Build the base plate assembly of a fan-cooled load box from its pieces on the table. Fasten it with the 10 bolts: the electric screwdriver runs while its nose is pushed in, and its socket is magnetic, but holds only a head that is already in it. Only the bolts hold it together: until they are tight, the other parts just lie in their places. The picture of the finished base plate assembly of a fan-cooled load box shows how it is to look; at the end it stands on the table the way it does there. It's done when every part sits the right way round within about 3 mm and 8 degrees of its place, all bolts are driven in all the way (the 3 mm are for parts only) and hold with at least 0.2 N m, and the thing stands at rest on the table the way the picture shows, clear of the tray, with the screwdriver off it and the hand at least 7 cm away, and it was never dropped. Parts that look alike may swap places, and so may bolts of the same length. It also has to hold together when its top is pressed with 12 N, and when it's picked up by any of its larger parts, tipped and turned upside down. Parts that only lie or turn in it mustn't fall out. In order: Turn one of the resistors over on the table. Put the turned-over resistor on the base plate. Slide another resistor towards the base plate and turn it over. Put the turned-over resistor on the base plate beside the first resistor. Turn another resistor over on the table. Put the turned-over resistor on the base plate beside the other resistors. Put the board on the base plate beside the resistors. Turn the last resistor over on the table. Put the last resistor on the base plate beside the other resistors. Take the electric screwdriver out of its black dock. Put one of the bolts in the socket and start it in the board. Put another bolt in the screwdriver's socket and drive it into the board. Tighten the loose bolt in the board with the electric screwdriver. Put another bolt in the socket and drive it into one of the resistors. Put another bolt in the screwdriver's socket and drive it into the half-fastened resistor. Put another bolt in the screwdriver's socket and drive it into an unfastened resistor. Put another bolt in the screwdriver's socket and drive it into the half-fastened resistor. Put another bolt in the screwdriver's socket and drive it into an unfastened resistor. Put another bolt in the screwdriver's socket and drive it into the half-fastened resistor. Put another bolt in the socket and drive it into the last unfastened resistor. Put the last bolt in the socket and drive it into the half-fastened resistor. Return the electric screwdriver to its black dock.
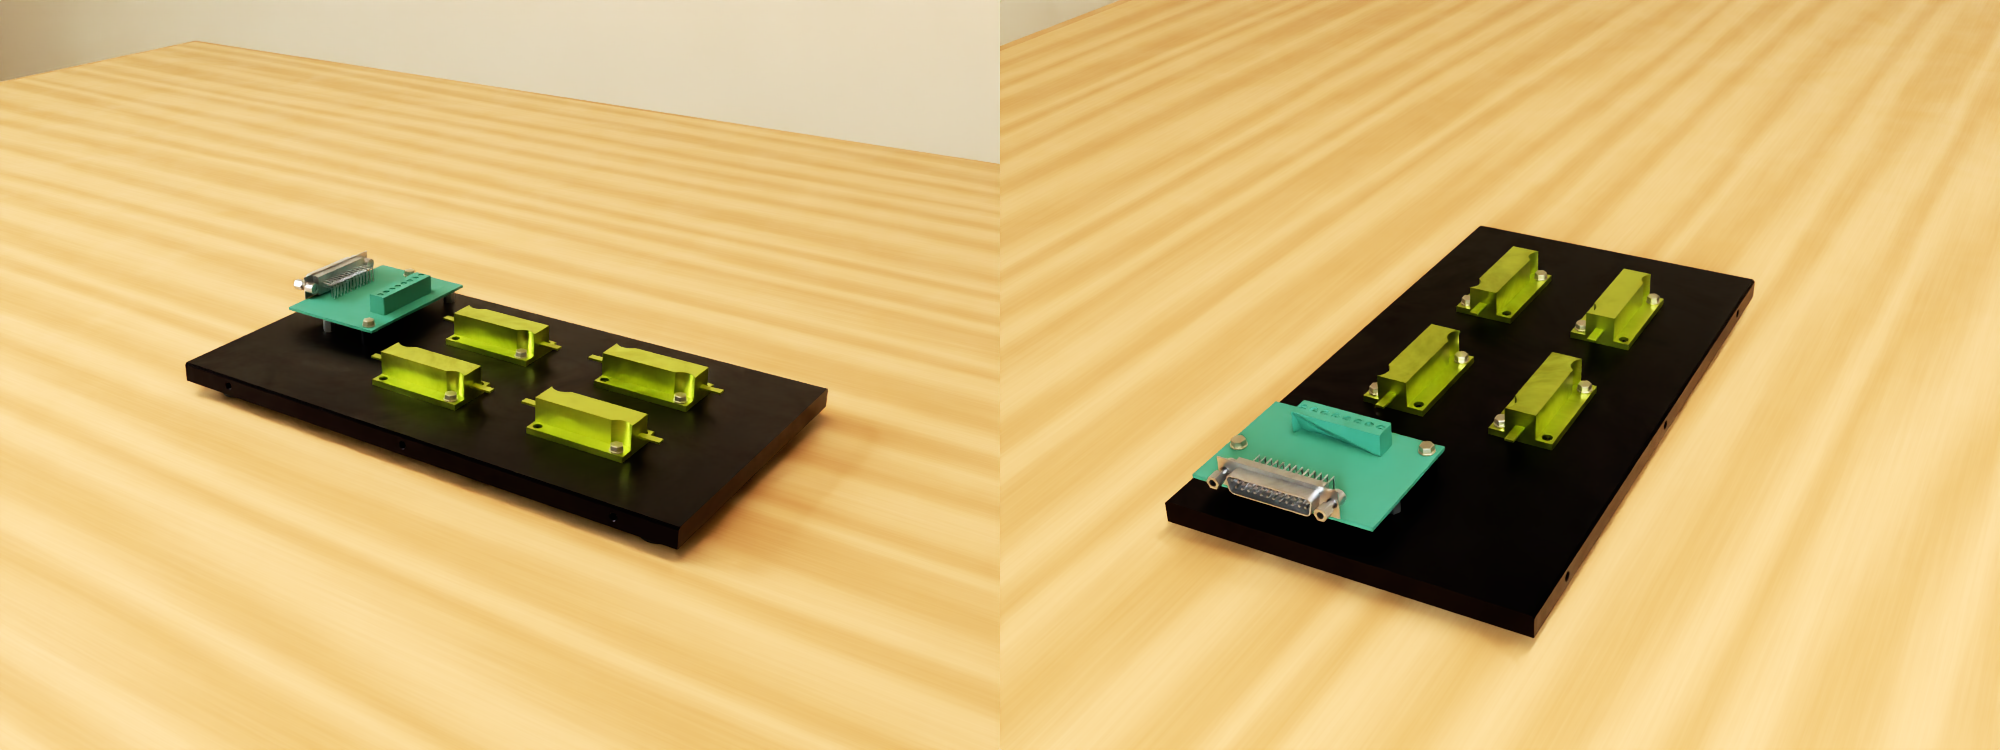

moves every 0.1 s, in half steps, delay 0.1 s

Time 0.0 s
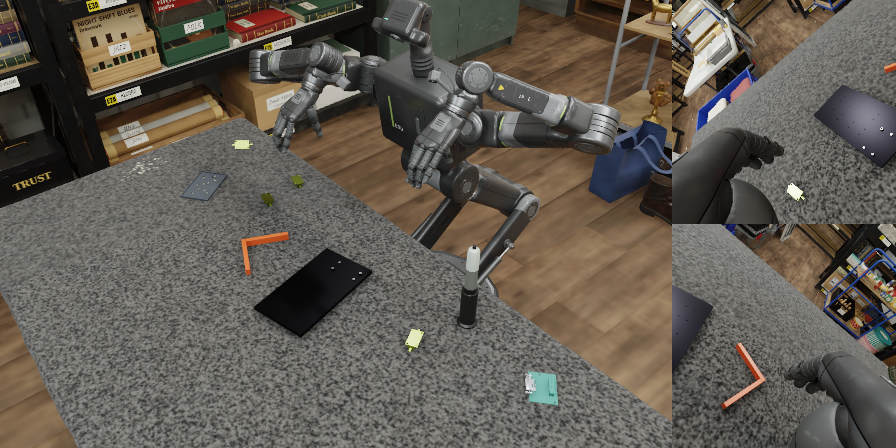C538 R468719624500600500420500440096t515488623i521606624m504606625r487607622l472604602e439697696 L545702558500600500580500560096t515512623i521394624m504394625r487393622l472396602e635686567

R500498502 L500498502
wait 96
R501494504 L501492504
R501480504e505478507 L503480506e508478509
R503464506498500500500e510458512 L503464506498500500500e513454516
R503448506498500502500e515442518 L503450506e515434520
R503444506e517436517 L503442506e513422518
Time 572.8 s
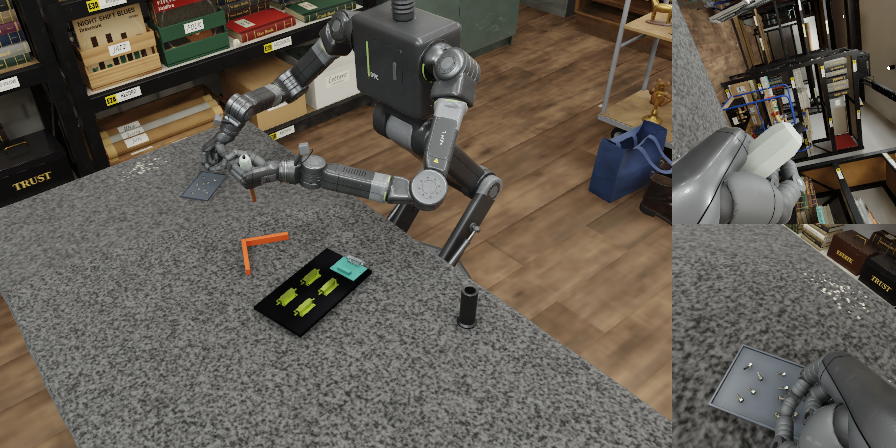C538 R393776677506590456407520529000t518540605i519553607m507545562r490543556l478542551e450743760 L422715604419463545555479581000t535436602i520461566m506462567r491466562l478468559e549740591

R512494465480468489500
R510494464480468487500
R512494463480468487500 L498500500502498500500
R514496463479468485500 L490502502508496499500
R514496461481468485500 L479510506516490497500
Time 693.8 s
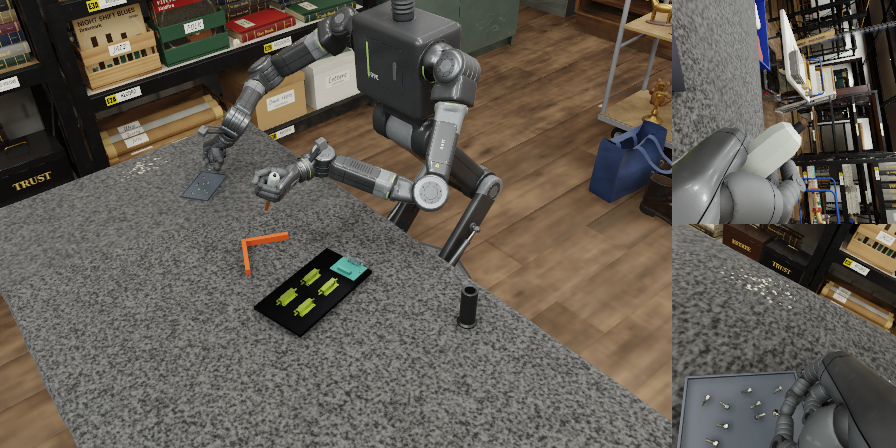C538 R389776680485596476434508574000t518541604i519554606m506545563r490543556l478542551e433726749 L435725589405469489502460592000t535436602i520461566m506462567r491466562l478468559e551748598

R512496476480464499500 Ll500491488
R512494476479466497500 Li501491493
R514494473479466497500 Lm500491492
R514494473479466497500
R512494476479466495500
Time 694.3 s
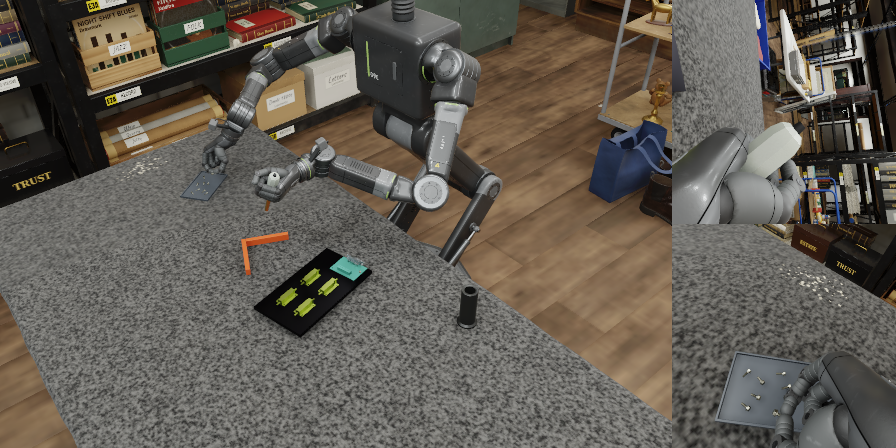C538 R393776673496590457415520549000t518541604i519554606m506545563r490543556l478542551e434723759 L435725590405469489502460592000t535436602i520461566m505462566r491466562l478468559e551748598

R512494478481466493500
R512496478481466493500
R512498476481466493500 Li502491492
R512498476482466491500
R510496474484466490500
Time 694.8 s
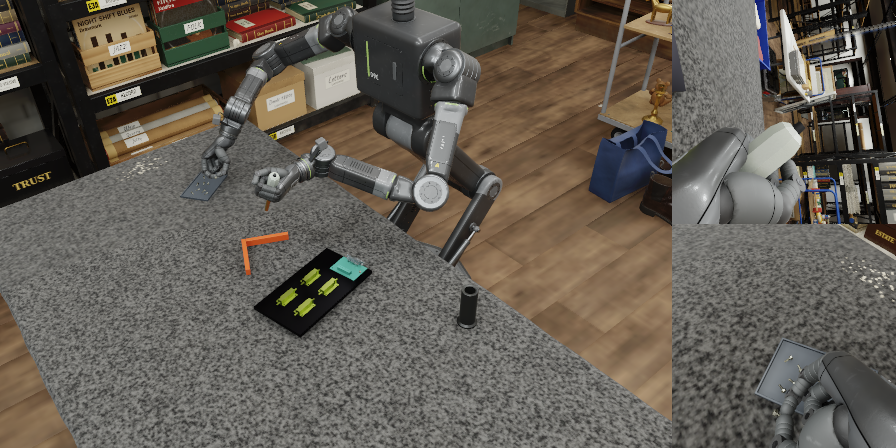C538 R396775666516581444406531517000t518541604i519554606m506545563r490543556l478542551e435721765 L435725590405469489502460592000t535436602i520461566m505462566r491466562l478468559e551748598

R512496474484466489500
R511496472484466489500 Li501491493
R511496472484466487500 L493498505502502502500
R511496472484466487500 L478500514507504503500
R511498472486466486500 L452502526513508506500
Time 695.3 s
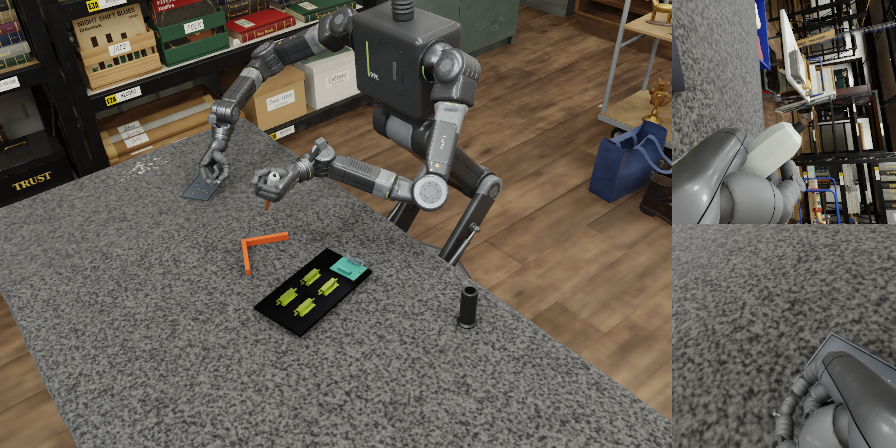C538 R400775659542570442410541485000t518541604i519554606m506545563r490543556l478542551e434720763 L434725590406469489503460592000t535436602i521461566m505462566r491466562l478468559e551748599

R511498472487466486500e490508463 L427502539518512511500e438496531
R513496471487466486500 L411506549521516515500
R513496471487466486500 L406512556523518514500i500491493l500490489
R512496474489468486500 L408518558525518514500
R510494474490472488500 L414522557522516512500e430486554
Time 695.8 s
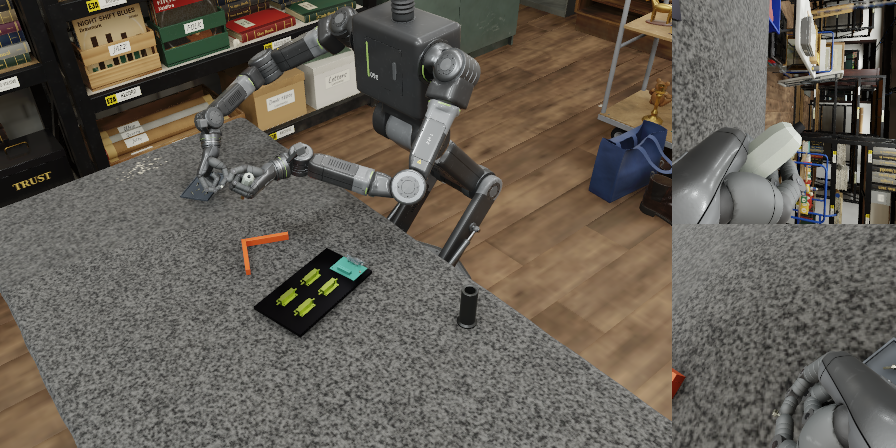C538 R403774652566556451425548455000t518541604i519554606m506545563r490543556l478542551e432724753 L415727600408460494517448584000t535436602i520461566m505462566r491466562l478468559e536748608

R509494480492478491500 L440526551515510508500
R510496486495486495500 L467526544e468490528
R507496493497492496500 L489522530502502500500e483490509
L499512516m500490493
Le495494497
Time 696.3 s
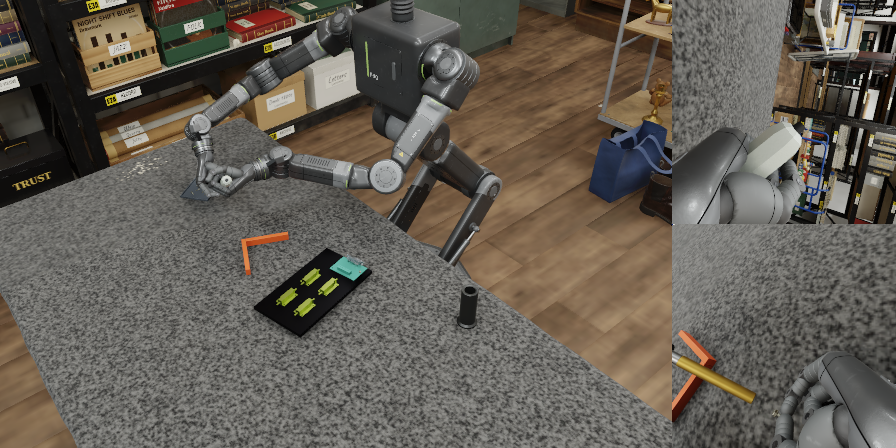C538 R405773649578548460438550440000t518541604i519554606m506545563r490543556l478542551e432726743 L401733612411455497528441576000t535436602i520461566m505462566r491466562l478468559e525746617

L503502504
R502498502 Lr499492493
hold
L502496500
Li501492493
hold
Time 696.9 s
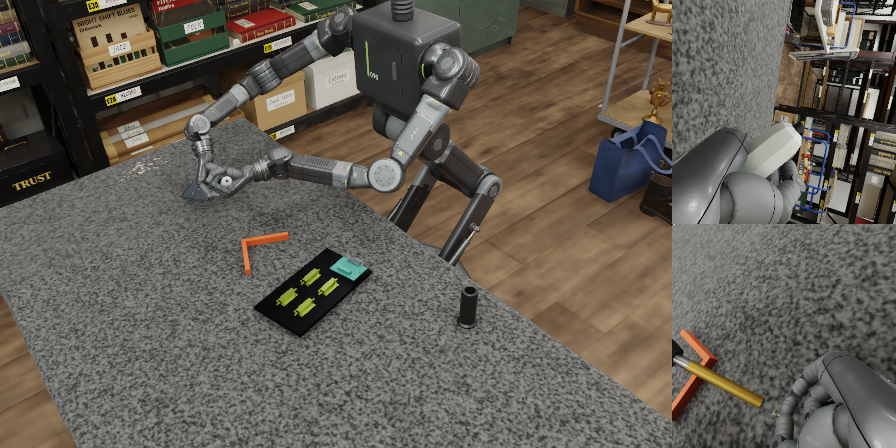C538 R405773649578548460438551440000t518541604i519554606m506545563r490543556l478542551e432726743 L401734613411455497528441576000t535436602i520461566m505462567r490466562l478468559e524745617

Lm500491492
hold
Ll499491489
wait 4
Li502492492m500491491r499493492
hold
hold
hold
Lm500491492
Li500491493r500493492
hold
Ll500491488
hold
hold
